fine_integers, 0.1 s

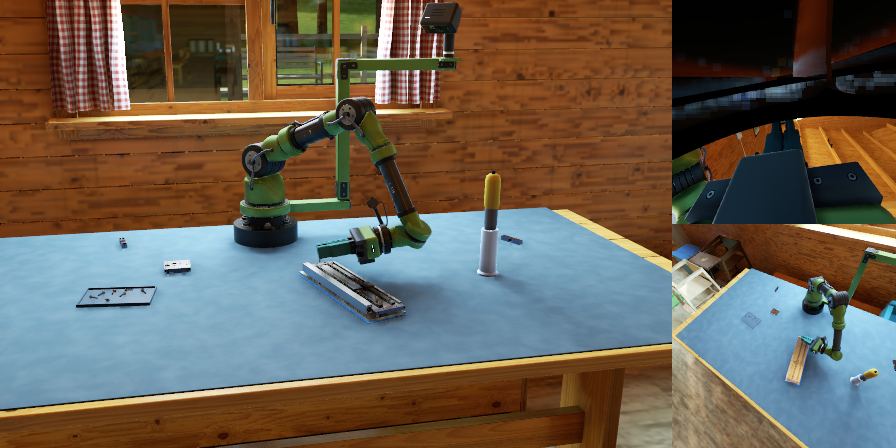R 313 95 60, -6 -99 -15, 100 -5 -2, 6. Camera 1844 -194 570, -94 20 -28, 20 98 0
31280,9480,5967,13551,13070,-11871,603

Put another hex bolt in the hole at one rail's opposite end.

31323,9508,5913,13515,13081,-11916,0
